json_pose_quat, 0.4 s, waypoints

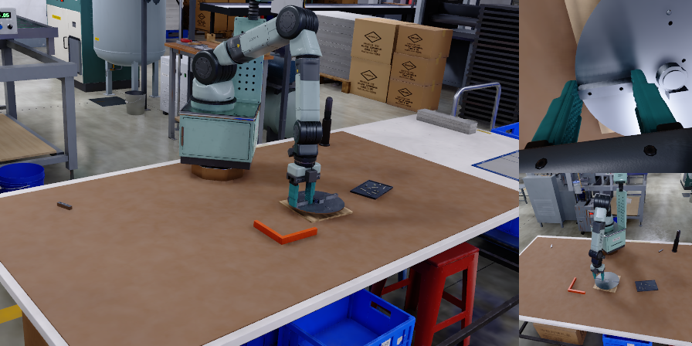R 291 302 38, 0 0 -100, -62 78 0, 52. Camera 1976 261 739, -94 -5 -35, -8 99 7
{"arm": {"position": [0.291, 0.302, 0.038], "rotation": [0.002, 0.331, -0.944, -0.001], "gripper": 0.052}}

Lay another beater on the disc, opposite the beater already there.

{"arm": {"gripper": 0.067}}
